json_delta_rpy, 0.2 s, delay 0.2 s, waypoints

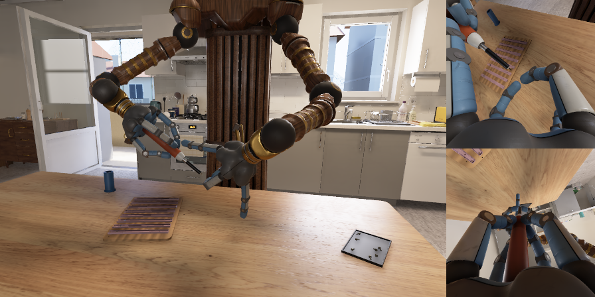R 633 -88 249, 0 79 -61, -43 55 71, 20, tips 0 -25 178, 20 -7 178, 8 15 177, -15 11 174. L 639 42 156, -42 -70 -58, -91 32 27, 5, tips 0 12 163, 139 0 164, 0 -12 163, -146 0 157. Base. Camera 1362 241 408, -96 -21 -20, -22 98 1

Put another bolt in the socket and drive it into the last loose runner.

{"right": {"position": {"x": -22.7, "y": -51.0, "z": -21.5}, "rotation": {"roll": -15.2, "pitch": -1.9, "yaw": 3.3}, "grip": 0.03, "thumb": {"thumb_x": -1.0, "thumb_y": 28.1, "thumb_z": -17.1}, "index": {"index_x": -40.0, "index_y": 6.0, "index_z": -29.0}, "middle": {"middle_x": -6.9, "middle_y": -35.0, "middle_z": -26.0}, "ring": {"ring_x": 36.0, "ring_y": -9.1, "ring_z": -30.0}}, "left": {"position": {"x": 3.2, "y": 77.8, "z": -15.2}, "rotation": {"roll": 8.2, "pitch": -1.1, "yaw": 4.1}, "thumb": {"thumb_x": 0.0, "thumb_y": 0.1, "thumb_z": 0.0}, "index": {"index_x": 4.2, "index_y": 0.0, "index_z": -3.9}, "middle": {"middle_x": 0.0, "middle_y": -0.1, "middle_z": 0.0}, "ring": {"ring_x": -0.1, "ring_y": 0.0, "ring_z": -0.1}}, "base": {"forward": -0.3, "left": -0.4, "turn_left": 0.0}}
